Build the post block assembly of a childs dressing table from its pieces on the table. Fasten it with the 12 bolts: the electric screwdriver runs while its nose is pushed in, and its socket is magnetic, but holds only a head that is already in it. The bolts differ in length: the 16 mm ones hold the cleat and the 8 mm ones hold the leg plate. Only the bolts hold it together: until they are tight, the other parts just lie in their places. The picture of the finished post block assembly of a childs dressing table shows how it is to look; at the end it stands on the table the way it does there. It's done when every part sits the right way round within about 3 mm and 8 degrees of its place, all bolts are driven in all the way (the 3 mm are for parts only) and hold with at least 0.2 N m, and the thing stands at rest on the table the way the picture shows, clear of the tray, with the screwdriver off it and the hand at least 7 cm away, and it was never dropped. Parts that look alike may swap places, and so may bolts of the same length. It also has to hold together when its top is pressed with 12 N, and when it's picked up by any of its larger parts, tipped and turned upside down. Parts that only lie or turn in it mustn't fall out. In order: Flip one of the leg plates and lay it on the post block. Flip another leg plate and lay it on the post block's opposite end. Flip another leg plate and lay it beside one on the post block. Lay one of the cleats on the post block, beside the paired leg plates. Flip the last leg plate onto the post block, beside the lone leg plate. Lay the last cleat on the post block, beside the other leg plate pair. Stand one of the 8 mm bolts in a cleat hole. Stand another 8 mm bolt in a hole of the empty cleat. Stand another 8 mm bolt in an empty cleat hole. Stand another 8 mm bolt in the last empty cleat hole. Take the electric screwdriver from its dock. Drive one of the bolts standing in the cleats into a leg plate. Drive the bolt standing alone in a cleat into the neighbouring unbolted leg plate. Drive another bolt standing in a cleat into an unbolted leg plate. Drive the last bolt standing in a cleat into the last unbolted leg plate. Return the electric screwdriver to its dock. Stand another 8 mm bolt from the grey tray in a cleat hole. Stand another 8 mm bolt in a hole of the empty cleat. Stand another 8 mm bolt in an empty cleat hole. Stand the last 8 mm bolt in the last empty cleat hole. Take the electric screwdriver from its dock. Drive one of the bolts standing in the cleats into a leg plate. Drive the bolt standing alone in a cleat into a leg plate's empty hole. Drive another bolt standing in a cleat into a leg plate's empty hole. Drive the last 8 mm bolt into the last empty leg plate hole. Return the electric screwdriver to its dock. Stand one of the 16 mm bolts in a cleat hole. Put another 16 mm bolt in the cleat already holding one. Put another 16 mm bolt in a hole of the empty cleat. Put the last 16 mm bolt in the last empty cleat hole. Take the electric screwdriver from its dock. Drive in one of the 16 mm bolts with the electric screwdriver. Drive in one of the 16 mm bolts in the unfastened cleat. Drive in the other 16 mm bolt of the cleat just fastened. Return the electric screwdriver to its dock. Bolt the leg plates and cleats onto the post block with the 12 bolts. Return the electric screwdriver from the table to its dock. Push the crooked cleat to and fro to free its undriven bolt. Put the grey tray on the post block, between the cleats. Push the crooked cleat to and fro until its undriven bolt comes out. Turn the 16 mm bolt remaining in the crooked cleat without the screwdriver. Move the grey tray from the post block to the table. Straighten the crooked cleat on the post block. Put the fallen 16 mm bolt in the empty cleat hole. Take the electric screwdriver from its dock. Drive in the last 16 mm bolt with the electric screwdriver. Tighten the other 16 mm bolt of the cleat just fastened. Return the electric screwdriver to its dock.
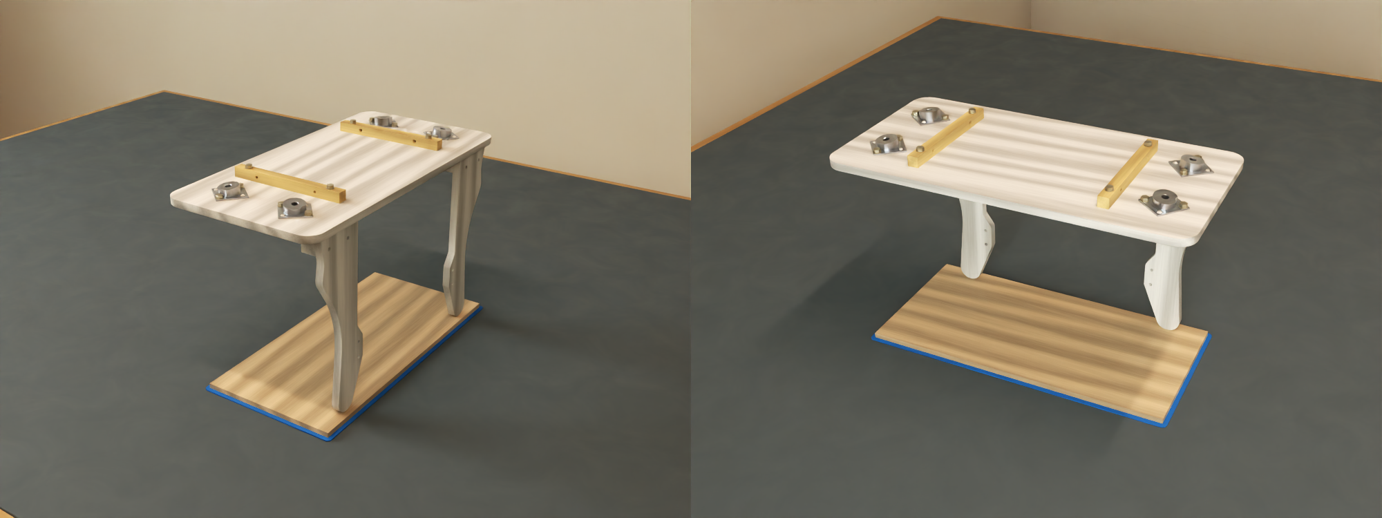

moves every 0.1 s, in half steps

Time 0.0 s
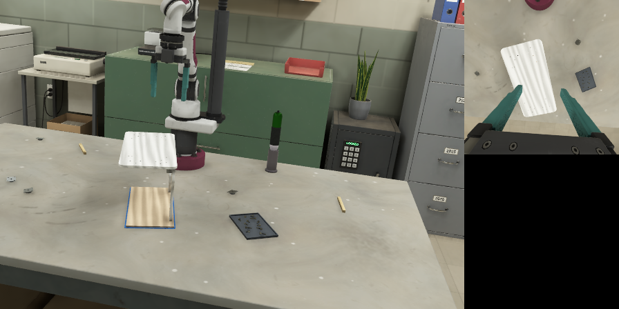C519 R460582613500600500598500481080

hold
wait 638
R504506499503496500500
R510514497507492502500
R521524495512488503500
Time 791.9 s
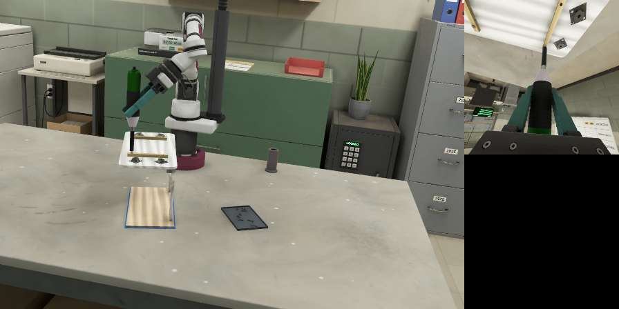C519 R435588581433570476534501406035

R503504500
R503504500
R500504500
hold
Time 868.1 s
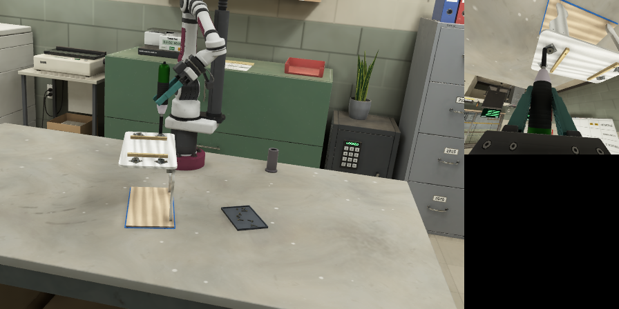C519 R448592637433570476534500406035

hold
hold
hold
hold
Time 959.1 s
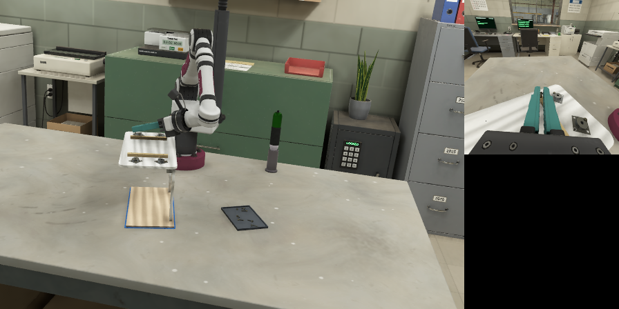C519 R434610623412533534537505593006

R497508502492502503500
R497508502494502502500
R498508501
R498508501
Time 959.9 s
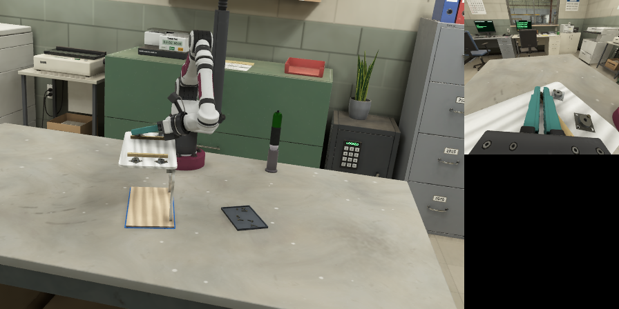C519 R434613624412533534539510592006

hold
hold
hold
hold
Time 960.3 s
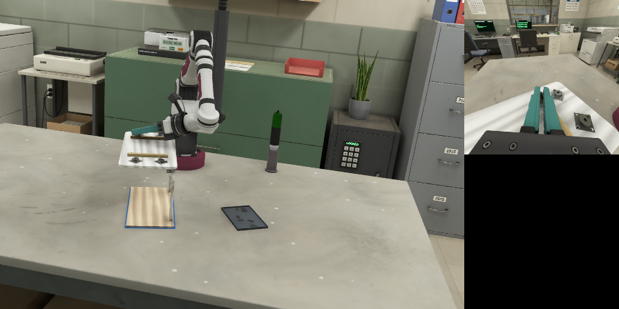C519 R434613624412533534539510592006

hold
hold
R500500500498500501514
R500500500498500501507
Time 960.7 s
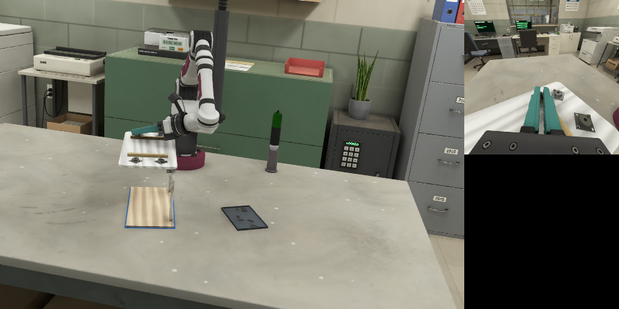C519 R434613624412532534539510592008

hold
hold
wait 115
R500496500
R502492499
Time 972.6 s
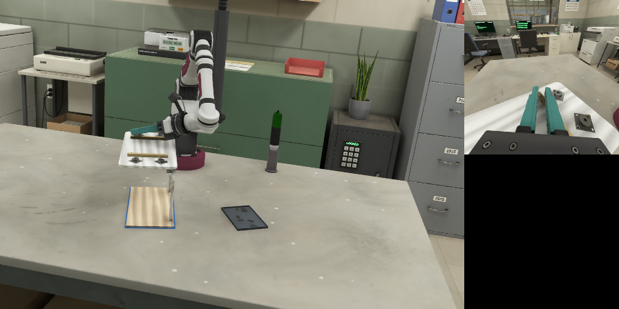C519 R434613624412532534539510592013

R505482496
R510470493499500498500
R520460487496498495500
R530454483492494493500
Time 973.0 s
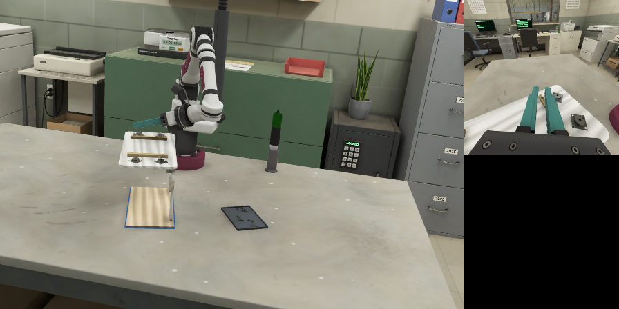C519 R437606622412535532538511592013

R542460476487490490500
R553470471484488485500
R561482465482486479500
R567496463482484476500
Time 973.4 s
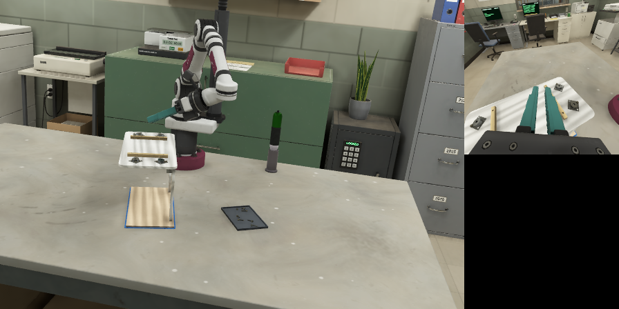C519 R448600616415549519531518593013

R571512462484484472500
R574526462488484467503
R575538467491486464500
R576546471492488466500
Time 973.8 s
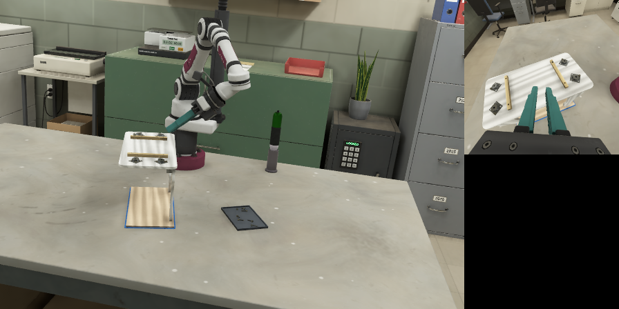C519 R464606609427568506525519595016

R575556474494488465500
R576564478497490462500
R577570483497492460500
R580574488497496460500
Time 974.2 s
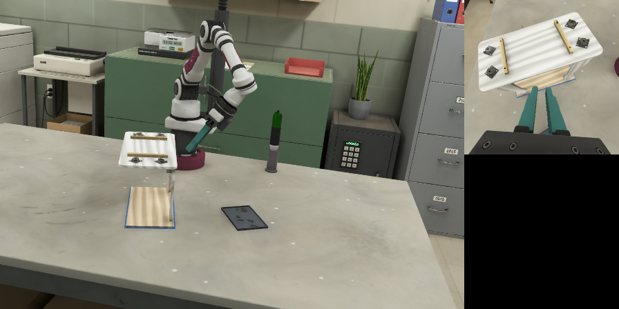C519 R480619605446584501523514596016

R581578492497500460500
R581580492499502458500
R580580493499506458500
R577578493499510461500
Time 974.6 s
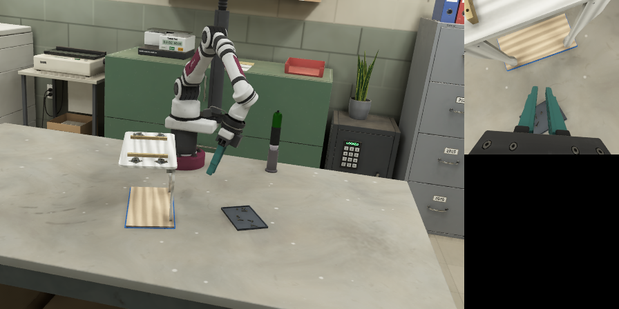C519 R497636604471596502529507595016

R574574490495512464500
R572568486494516462500
R565564484494518465500
R557560483492518469500
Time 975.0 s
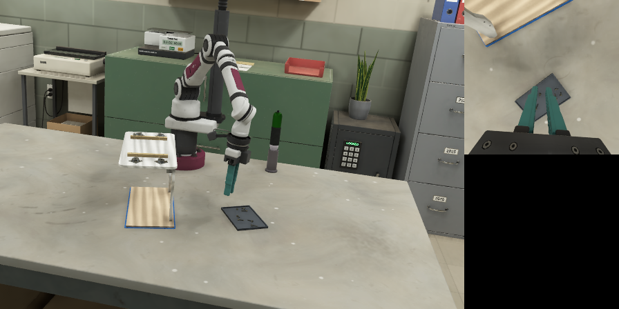C519 R511650601494600501540502592016

R542554483494516475500
R529548486494512482500
R517538490496508488500
R506528495
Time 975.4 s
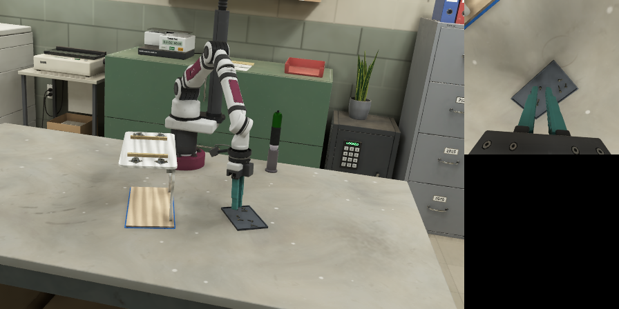C519 R517659599505600498547500588016

R500516497
R500506500
hold
hold
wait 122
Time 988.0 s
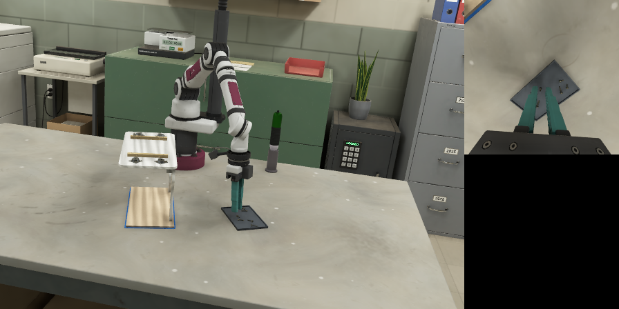C519 R517660598505600497547500588016

R500502500500500500496
R499506498
R499510498
R499516498
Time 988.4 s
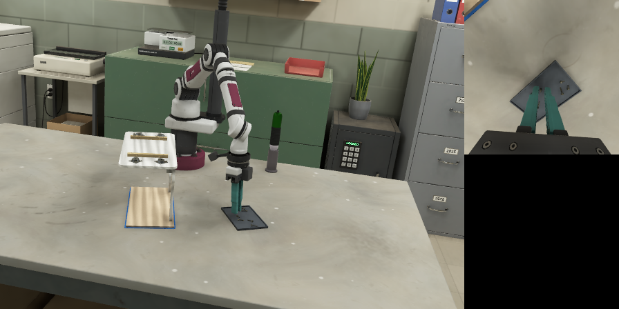C519 R517661598505600497547500588012

R499520498500502500500
R499518498
R498514501
R498508501
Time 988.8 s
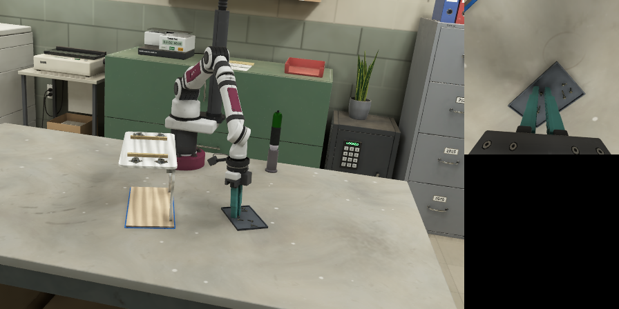C519 R516665598505600497548500588012

R500504500
hold
R500504500500500500488
hold
hold
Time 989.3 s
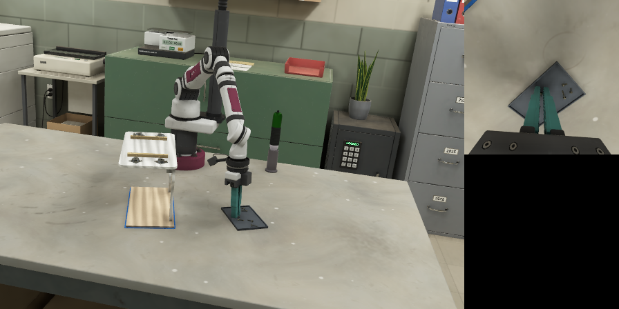C519 R516665598505600497548500588006

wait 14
R500498500
R497490500500498500500
R492480499500496503500
R483474498500492507500
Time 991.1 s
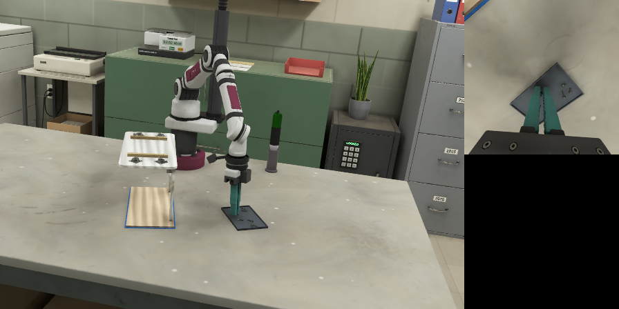C519 R515662598504600497546500589006

R470470493500488513500
R459468485499482518500
R450466473497480522500
R442464458495478526500
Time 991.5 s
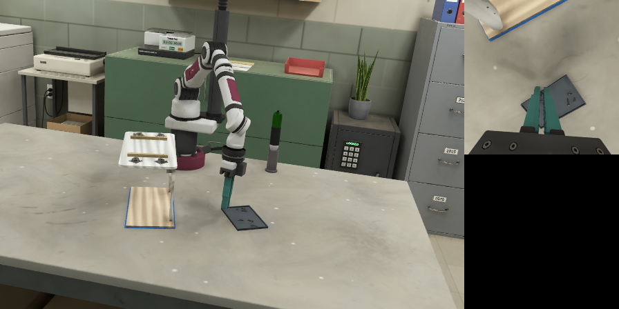C519 R506655593492600495534507594006

R438460444491478529500
R440456435488480531500
R442448428485482531500
R443442423484484529500
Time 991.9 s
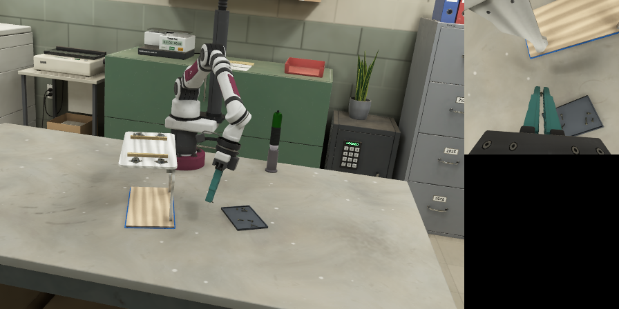C519 R494645580473595485518520596006

R444438422483488530500
R447434422480490530500
R447430425480492530500
R442424431481494532500
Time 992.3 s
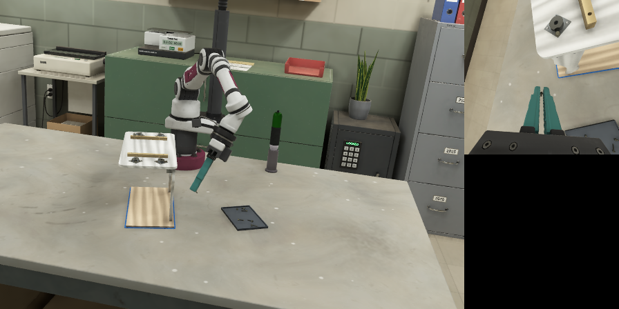C519 R483631564456585472506534594006

R435426443485496534500
R432428456488500534500
R428434474493502538500
R424440492499502538500
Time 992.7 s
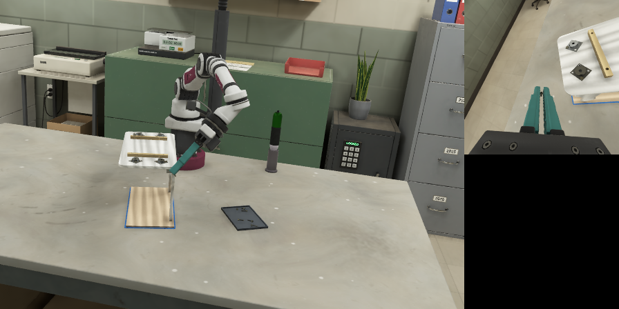C519 R469616556438570466496540591006

R428452514506502538500
R433462530512504536500
R436472545516504535500
R438478551519504533500
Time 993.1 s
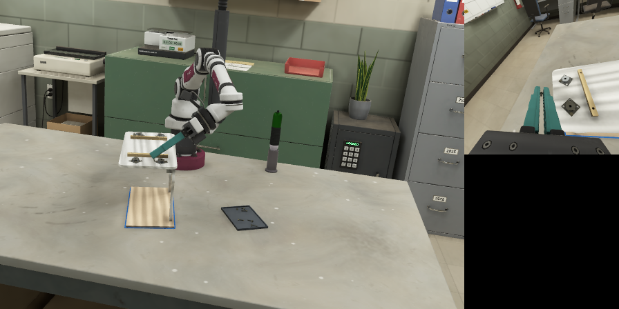C519 R455609563421555472488531594006

R443482557523504531500
R445486561524504529500
R451488561524502529500
R457492559526502528500
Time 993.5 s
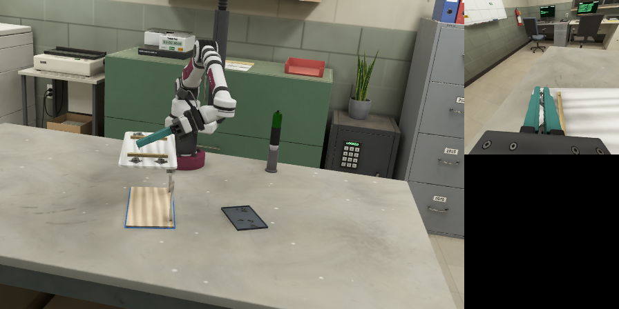C519 R444606574411541480484513598006

R467498552522502523500
R474508542516502518500
R483516528511502512500
R491522514508502507500
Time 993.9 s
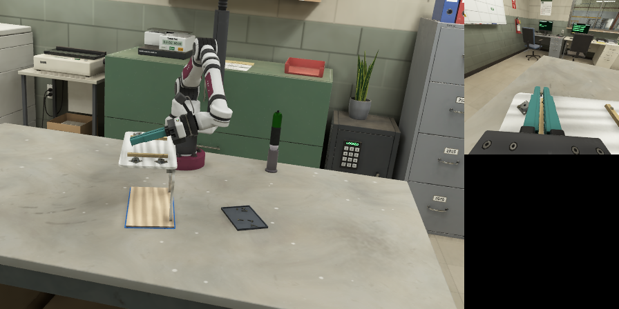C519 R439607581407533485484501599006

R498522507
R500516503
R500510500
hold
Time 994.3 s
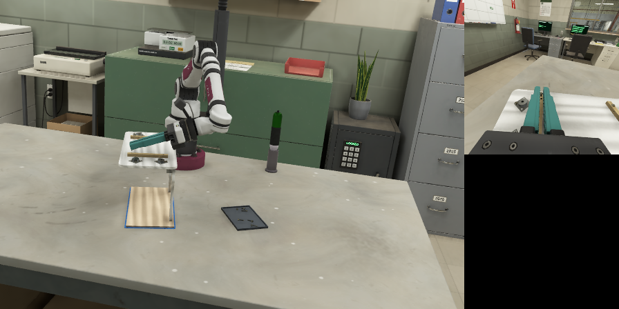C519 R439610582406532486485500599006

hold
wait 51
R501502502497500500500
R500504503
R500506503496502498500
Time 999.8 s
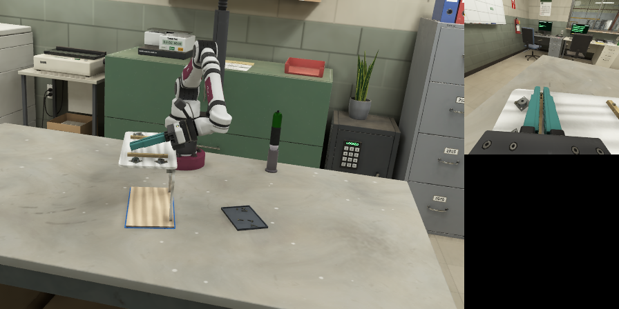C519 R439611582406532485485501599006

R498508501496502498500
R498508501
R500506500
R500504500
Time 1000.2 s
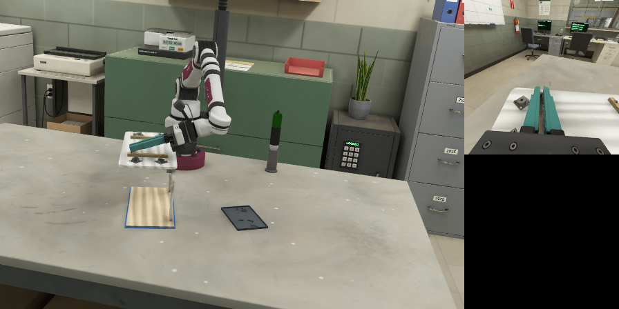C519 R439612583407532485485503599006

R500506500
hold
hold
hold
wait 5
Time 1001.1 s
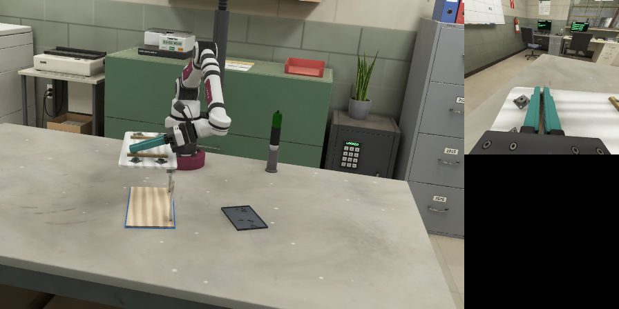C519 R439613583407533485485503599006

R500500500500500500514
R500500500500500500507
hold
hold
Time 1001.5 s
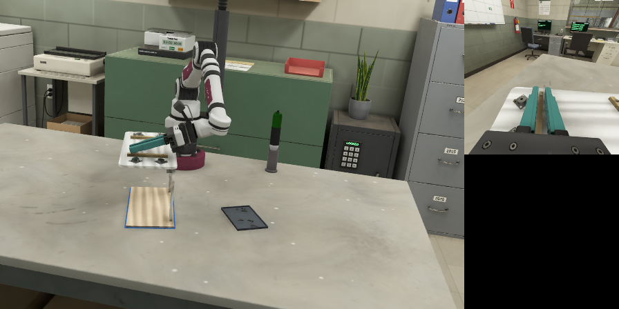C519 R439613583407533485485503599013

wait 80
R500498500
R502494499
R504486499
R508474501
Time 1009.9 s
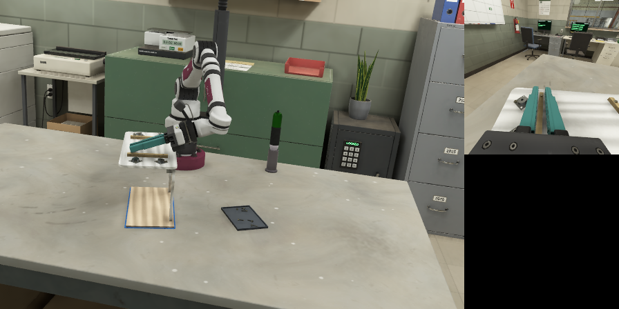C519 R439612583407533485485503599013

R516464501497500500500
R528458497490498497500
R539456496485498494500
R546466495479500488500
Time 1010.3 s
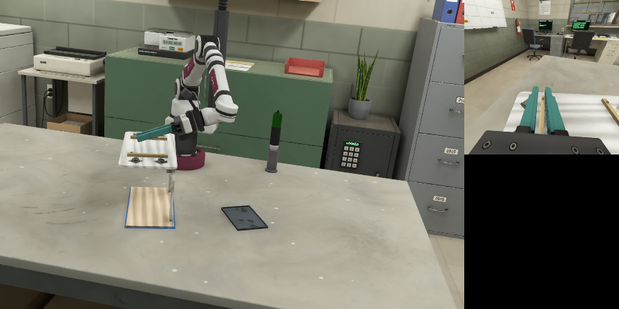C519 R444603582408534482484509598013

R551476492472502486500
R550486490471504484500
R550494493470504483500
R546500495468506481500
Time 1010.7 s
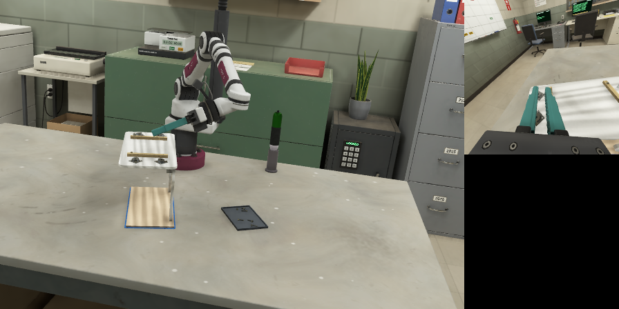C519 R455600581412540476489531595013

R543504498470508480500
R542508499472510479500
R542512499472510479500
R540514500472512479500
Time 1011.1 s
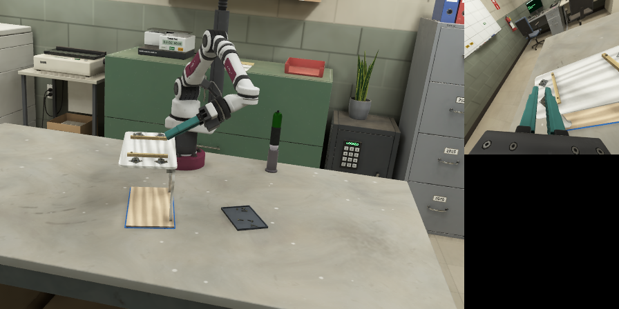C519 R464601581417548472501551586013

R538516501473514477500
R538518504475514476500
R536518505475516476500
R535518507475516476500
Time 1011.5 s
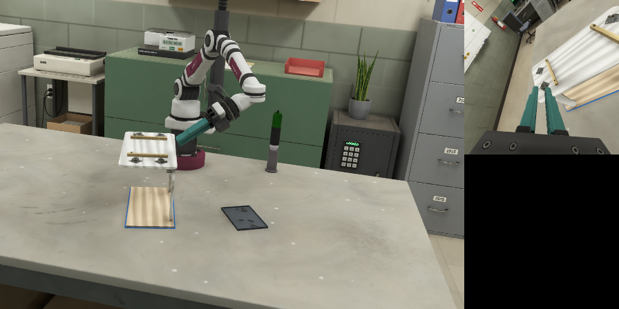C519 R472605582422556471519565574013

R535520507476518478500
R533522508476518478500
R530524507478520477503
R529526509479520475500
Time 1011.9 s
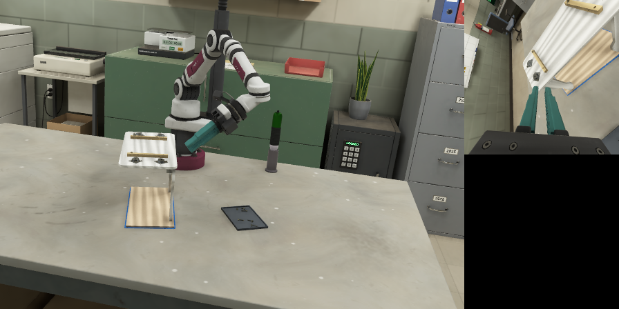C519 R479610583428563470539572557013

R529526509481522477500
R527526510481524477500
R527524510482524479500
R528524511482524479500
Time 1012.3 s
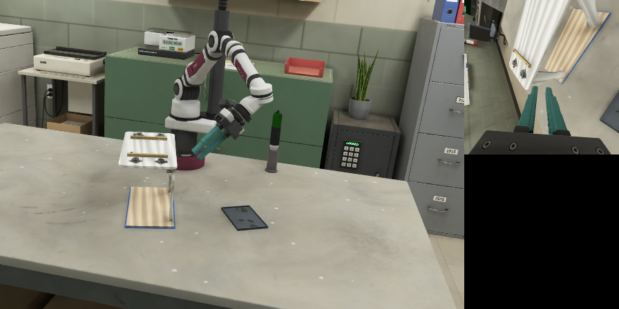C519 R485615586434570472559571539016

R528524511482524479500
R528524511482526479500
R527524513485526479500
R524524512485528479500
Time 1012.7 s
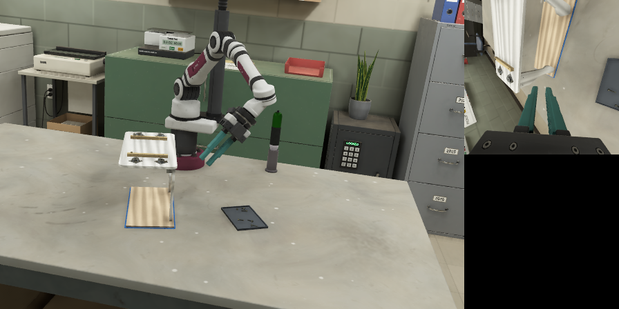C519 R490619588439575474573566520016

R524526512485528479500
R524526512486528481500
R522526513487530482500
R522526513487530482500
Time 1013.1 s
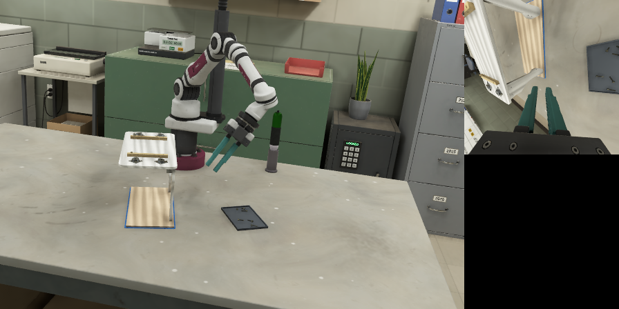C519 R495626591446581478584554494016

R522526513487530482500
R522524513487530482500
R525524514488530481500
R525524514490532483500
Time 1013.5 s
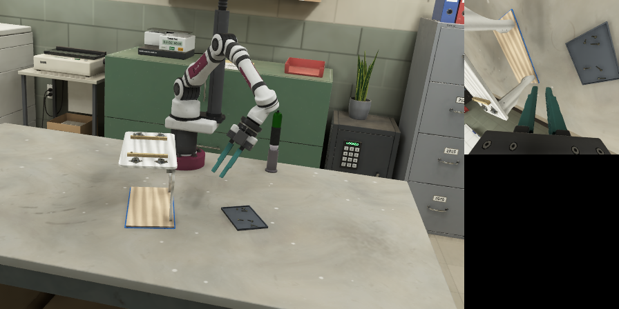C519 R500631594452586481586541470016

R522524513490532483500
R522522513491532484500
R521522515491532484500
R521524515491534484500
